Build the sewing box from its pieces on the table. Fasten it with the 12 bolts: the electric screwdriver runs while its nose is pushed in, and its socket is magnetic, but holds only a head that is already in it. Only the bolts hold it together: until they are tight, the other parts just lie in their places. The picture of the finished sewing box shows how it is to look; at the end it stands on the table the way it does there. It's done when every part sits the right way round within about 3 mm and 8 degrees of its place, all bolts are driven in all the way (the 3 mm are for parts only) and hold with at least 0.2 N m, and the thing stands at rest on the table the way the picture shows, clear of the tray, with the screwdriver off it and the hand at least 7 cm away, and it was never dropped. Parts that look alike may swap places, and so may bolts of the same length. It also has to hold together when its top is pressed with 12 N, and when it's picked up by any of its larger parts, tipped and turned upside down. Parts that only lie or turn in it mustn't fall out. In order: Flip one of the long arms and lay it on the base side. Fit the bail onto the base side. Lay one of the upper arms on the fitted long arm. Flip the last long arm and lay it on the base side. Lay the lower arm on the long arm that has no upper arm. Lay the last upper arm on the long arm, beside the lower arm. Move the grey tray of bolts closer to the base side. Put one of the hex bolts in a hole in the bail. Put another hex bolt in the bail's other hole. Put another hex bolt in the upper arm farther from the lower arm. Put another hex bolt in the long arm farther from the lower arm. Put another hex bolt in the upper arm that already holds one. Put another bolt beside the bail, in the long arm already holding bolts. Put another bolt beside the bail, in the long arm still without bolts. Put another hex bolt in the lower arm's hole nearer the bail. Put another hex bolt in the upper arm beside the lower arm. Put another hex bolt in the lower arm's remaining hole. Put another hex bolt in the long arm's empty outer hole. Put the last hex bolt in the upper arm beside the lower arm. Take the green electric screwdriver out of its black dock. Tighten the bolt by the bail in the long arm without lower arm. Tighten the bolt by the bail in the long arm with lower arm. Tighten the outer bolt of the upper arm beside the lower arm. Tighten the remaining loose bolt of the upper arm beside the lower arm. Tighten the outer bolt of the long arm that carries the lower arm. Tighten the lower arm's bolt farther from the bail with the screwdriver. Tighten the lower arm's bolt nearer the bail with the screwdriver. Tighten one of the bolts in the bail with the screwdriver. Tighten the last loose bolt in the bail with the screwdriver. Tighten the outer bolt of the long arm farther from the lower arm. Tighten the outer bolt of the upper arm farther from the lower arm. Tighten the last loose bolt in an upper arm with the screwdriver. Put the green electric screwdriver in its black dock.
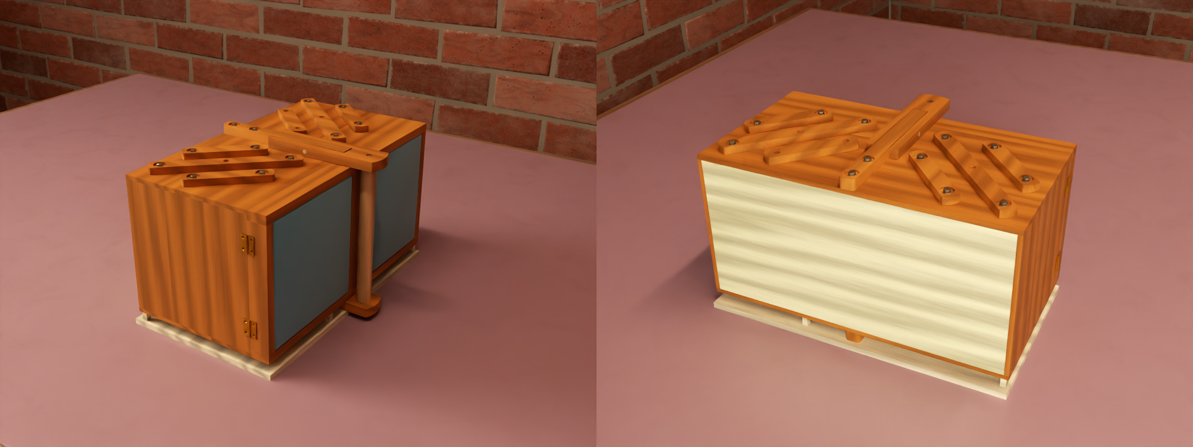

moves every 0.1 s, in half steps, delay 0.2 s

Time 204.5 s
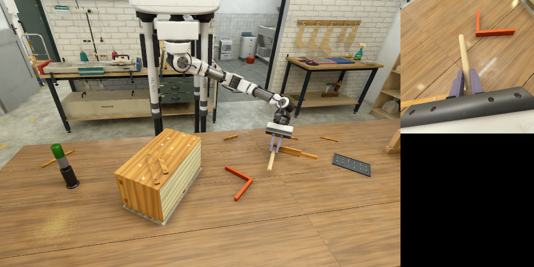C532 R580635433471571436409500541015e552593550

R425452514526502490500
R423458514532500487500e525412496
R421460516537500484500
R420462518541502482500
R418466517541502482500
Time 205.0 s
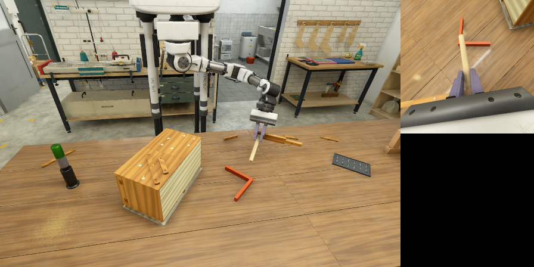C532 R560623437479586453409500541015e557573552

R419470515541500482500e521408430
R417472515541500482500
R417472515541500482500e509416404
R417476515541500484500
R417474515541500484500
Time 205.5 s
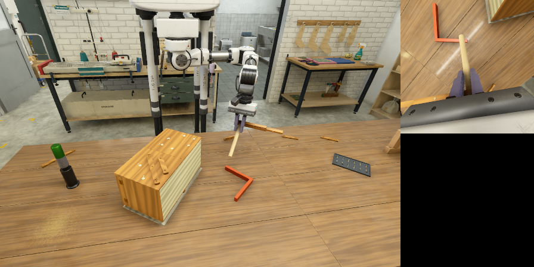C532 R538614441495599489409500541015e562549533

R415476513541500482500e483440378
R413482511541500482500
R410482508541500482500
R408484508541500482500e455472363
R409486510539500484500
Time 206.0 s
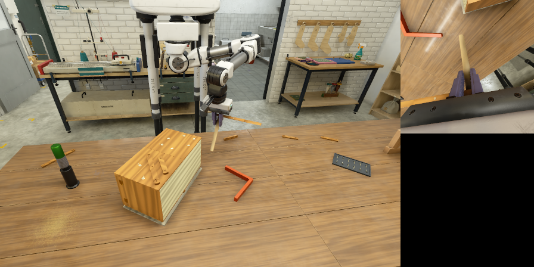C532 R515609445511596526409499541015e557536500

R411488510537500484500
R412492508532500487500e438502391
R410494508526500490500
R410494506517500493500
R410496504
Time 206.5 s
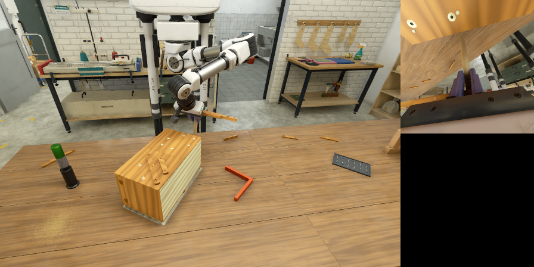C532 R491605447524579556409499541015e541534469

R411498500502500500500e446506445
R409500500502500500500
R410500496
R410500490e437508450
R413502484
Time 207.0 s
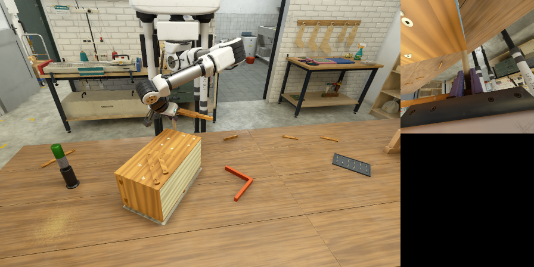C532 R467604448527575561409499541015e526537453

R416506479
R420508469e430516458
R423510460
R431512451
R442514442
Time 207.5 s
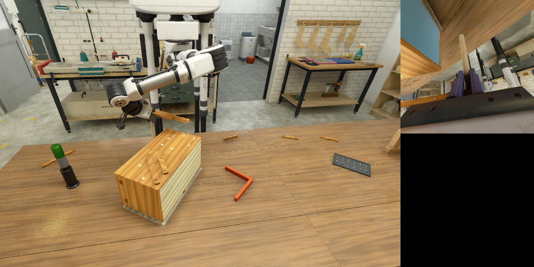C532 R444606442527574561409499541015e506541440

R458516433e434504479
R473518425e435490486
R492516420
R511514419e461508492
R522516427e468498495
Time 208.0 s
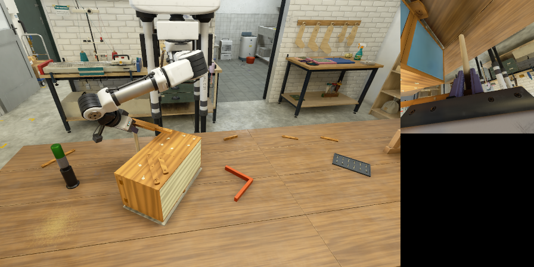C532 R432610425527574561409499541015e489544435

R528520440
R529522458e490508498
R526526476
R521520485
R517516493
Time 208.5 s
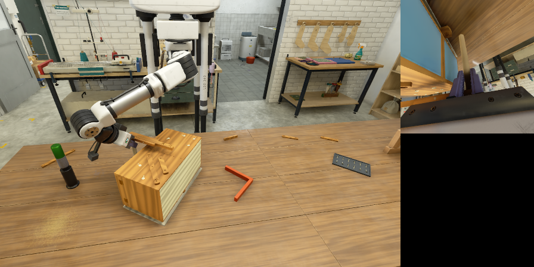C532 R437615409526575561409499541015e484547434

R511508496
hold
hold
hold
hold
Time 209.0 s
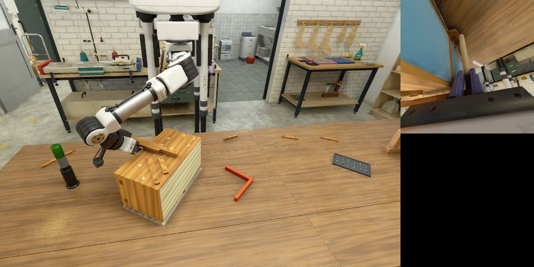C532 R440618407527575561409499541015e485548434

R500500500
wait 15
R502500498
R507502495
R509506495500500502500
R507510497
R504508501
R502506500500502500515
R500504500500500500506
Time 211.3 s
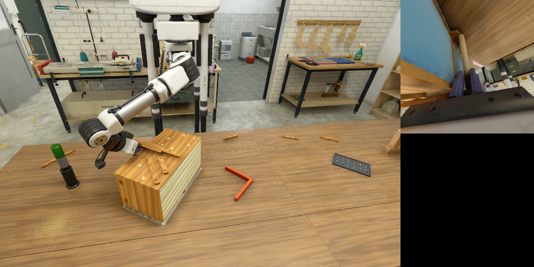C532 R442619407526575561409498541015e486549434

hold
R500500500500500500500
R500500500
hold
hold
hold
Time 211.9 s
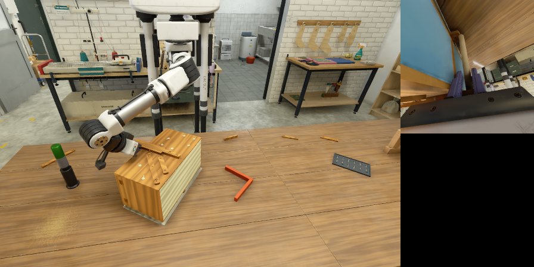C532 R442620407526575561409498541021e486549434

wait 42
R499496496
R494490489
R489480478
R485468467
R484458463494496499500e466482499
R487450468484488501500
R496446477471478502507
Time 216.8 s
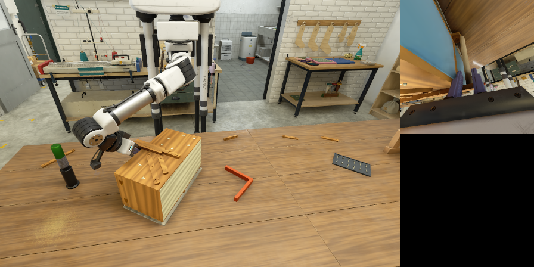C532 R439614401526575560409498541021e479548433

R506446487463468504500
R516450490459460506500e587420536
R530454489456452507500e600430546
R545462485458446508500e614464550
R560472479462440508500e622500550
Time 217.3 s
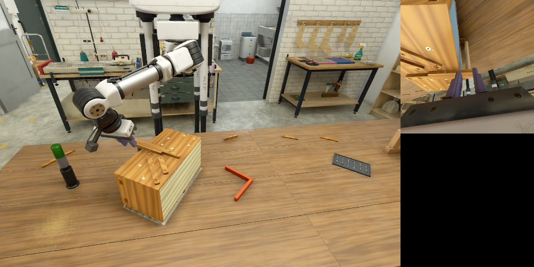C532 R440601396510591540401505514028e497530440

R571482473468434507500e612512550
R578494470475430506500
R581508472481426503500e582516547
R587520477488422500500
R581530489496424497500
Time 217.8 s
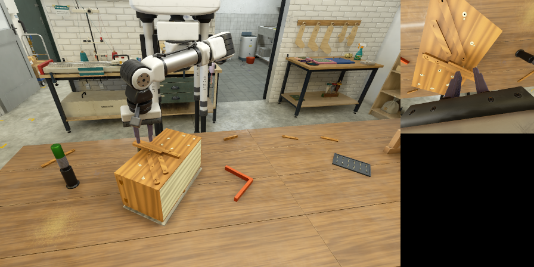C532 R458596390491599509411496455028e524531454

R568536505501430494500
R548532514504444490500
R532524517506460491500
R516516515505476495500
hold
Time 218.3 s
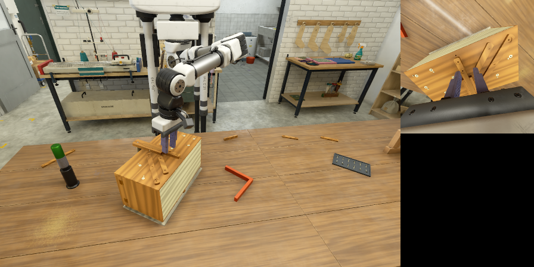C532 R476603390493600502453498412028e533532461

hold
hold
hold
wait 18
R500504500500500500496
R500510500
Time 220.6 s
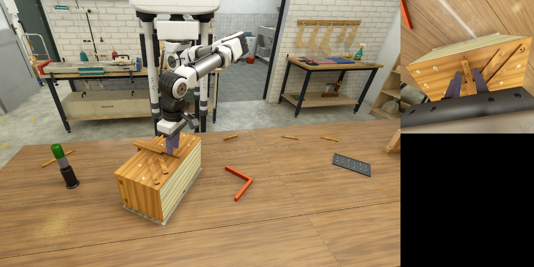C532 R477605391494600503459500409028e533531461

R502518500
R502524500500500498506
R500524500
R500516500500500500500
R502508500
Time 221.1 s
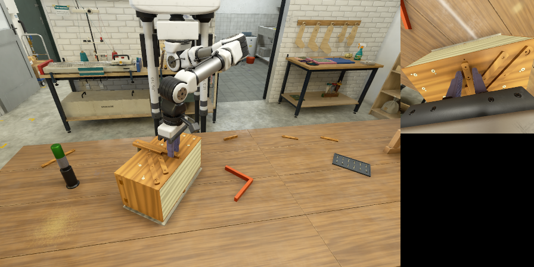C532 R477610391495600503459501409024e533534460

R502504500
hold
hold
R500500500500500500485
hold
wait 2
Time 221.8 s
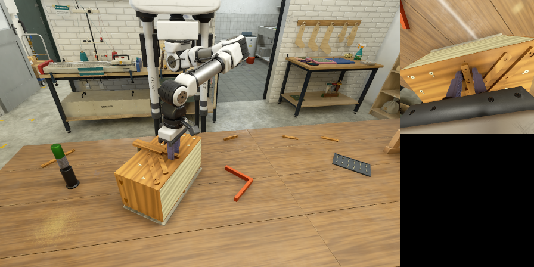C532 R477611391495600503459500409024e534535460

hold
hold
hold
hold
R500500500500500500504
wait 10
R500498500
R498494500498500498500
R498490500497500493500
R498486502495500491500
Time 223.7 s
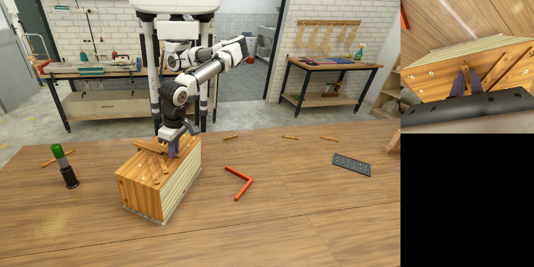C532 R477610391495600502459500409015e533534460

R498484502495500491500
R498482500496500489500
R498482500496500489500e492494497
R498484502497500491500e498504498
R498488500497500493500e500506498
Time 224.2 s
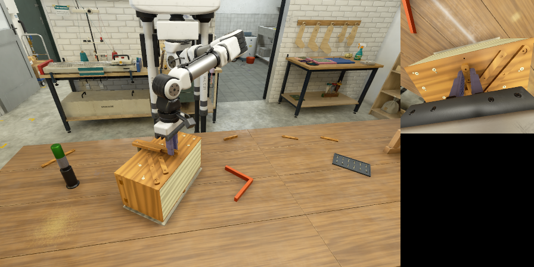C532 R477606391505600498459500409015e531530460

R498494500
hold
hold
hold
hold
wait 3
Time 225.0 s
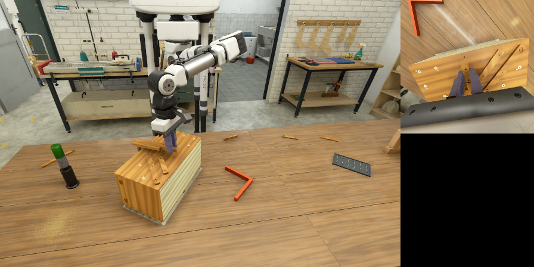C532 R477605391508600497459500409015e531531460

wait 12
R500502500
R500504500
R502506500
R502506500
R502504498
R502506498
R502506498
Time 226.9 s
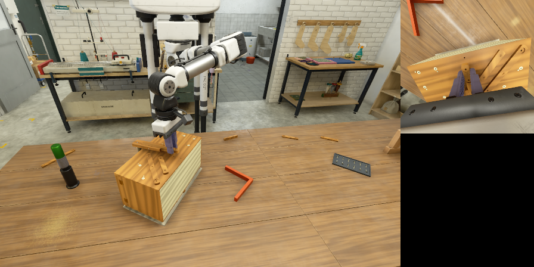C532 R477606391507600497459500409015e531531460

R502506498
R504506499
R504506499
R505506497
R505506497
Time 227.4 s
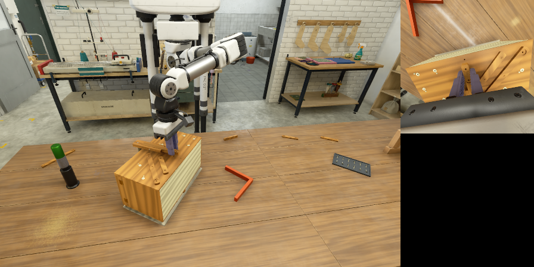C532 R478607391507600497459500409015e532532460

R505506497498500498500
R507504497
R506504499
R507504497
R507504497
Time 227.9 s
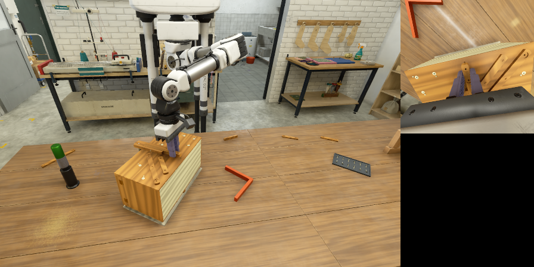C532 R479609390508600496459500409015e532533460

R507506497
R506506499
R506506499
R504504499
R504504499
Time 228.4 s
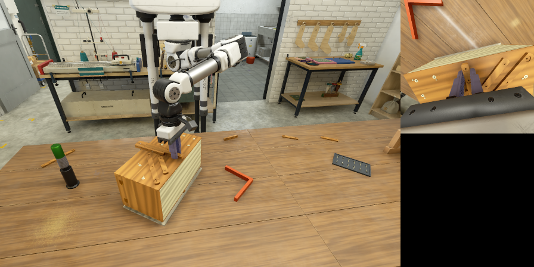C532 R480610389508600496459500409015e533534460

R502502498500500498500
hold
hold
hold
hold
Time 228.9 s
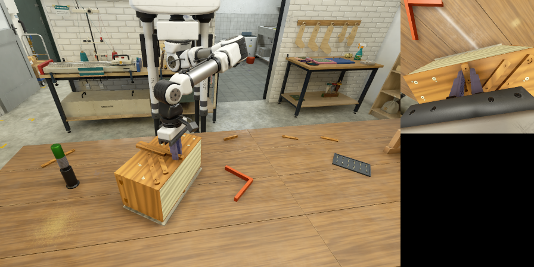C532 R481611389508600497459500409015e533535459

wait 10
R500500500500500500515
R500500500500500500509
hold
hold
hold
hold
hold
hold
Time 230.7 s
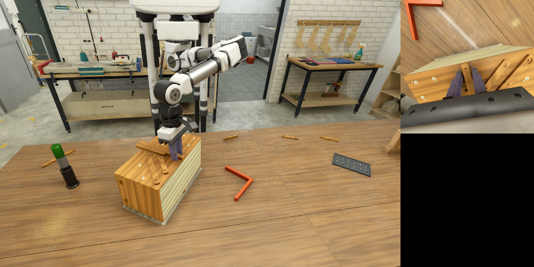C532 R481611389508600497459500409024e533535459

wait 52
R500496500
R500484500
R507474505
R520474513
R538476526
R559476540e546500552
R573474548
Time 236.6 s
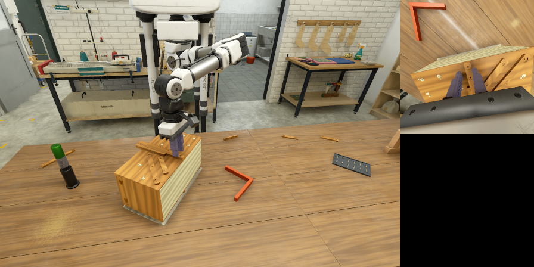C532 R484606391508600496459500409024e536532464

R583478554
R588484557502498502512
R590492557
R590496557
R588500557502498500500e533500584
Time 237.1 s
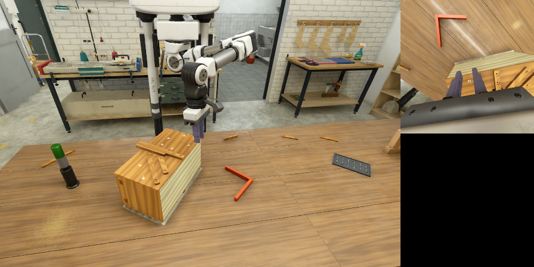C532 R505600405507600496460500408024e550532485

R586502558502496500500
R586506556502496502500
R588510557e521508582
R588514558
R588514558502498500500
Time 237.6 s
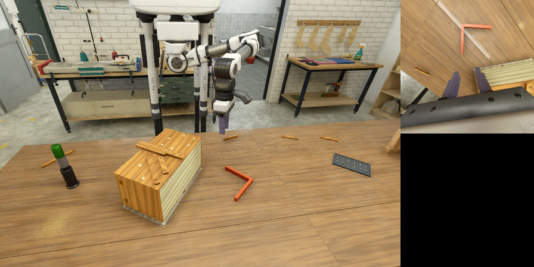C532 R528601420506600497462500408036e558534508

R590514559502496502500e508512576
R592514559
R590514559500498500500
R588516558500498500500e499512561
R588520557502496500500
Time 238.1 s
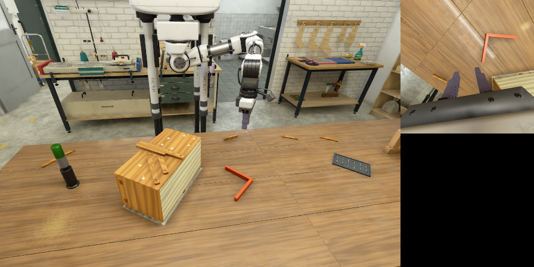C532 R552605436504600498463499407036e560538528

R590522557502496500500
R588524557e497518546
R588524557500498502500
R589526555502498502500
R589530555502496500500e498520526
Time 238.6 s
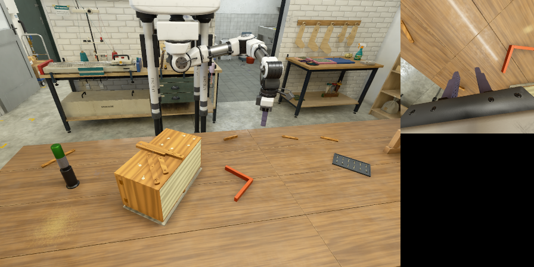C532 R576610451503600498466500406036e559542542

R586532556
R586536558500498500500
R585540554500498502500e500526510
R583542550
R581546549502498500500
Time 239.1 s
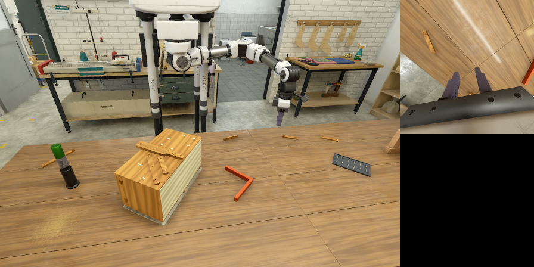C532 R600619466502600499468499405036e559549547

R577554549502496500500
R571562548
R562566542500498500500e505538483
R554566533
R543562525
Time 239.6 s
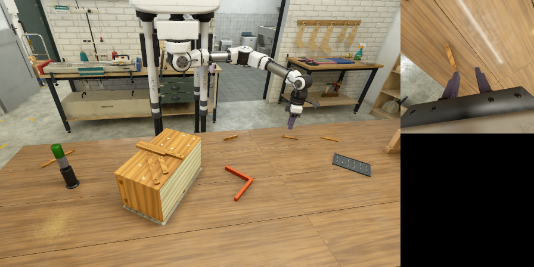C532 R620633479500600499470500405036e560560544

R527550519
R519528511
R507512505
hold
R500500498
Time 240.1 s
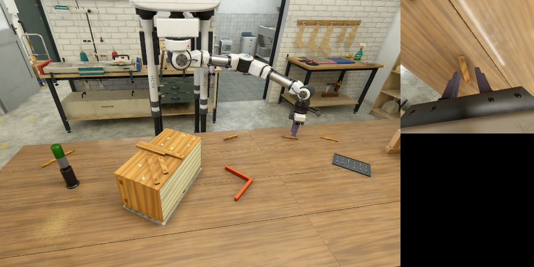C532 R629645485500600499470499404036e561566541

hold
hold
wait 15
R500502500500500500489
R498506502
R495510505
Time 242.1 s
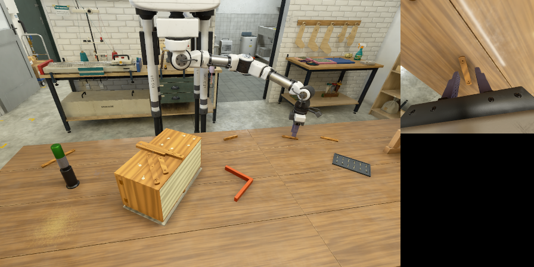C532 R629646485501600499470500404036e561567541

R494518509
R493522509
R493524509
R495522507500498500500
R497516504
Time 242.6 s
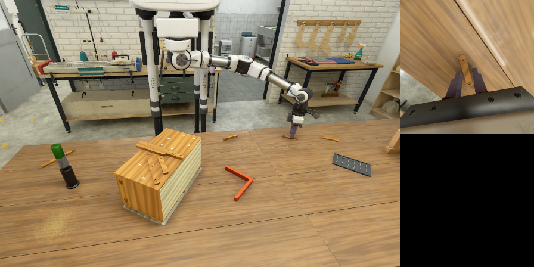C532 R628650486501600499470500405025e560569543

R498510500
hold
hold
R500500500500500500485
hold
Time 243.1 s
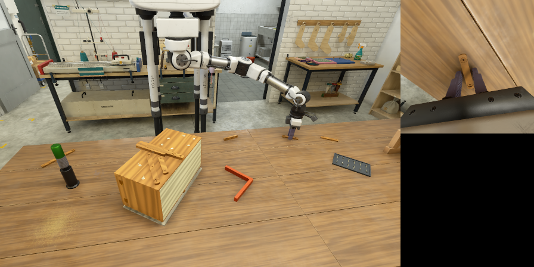C532 R627653487500600499471499404025e560571543

hold
hold
hold
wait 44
R500494500
R500482502
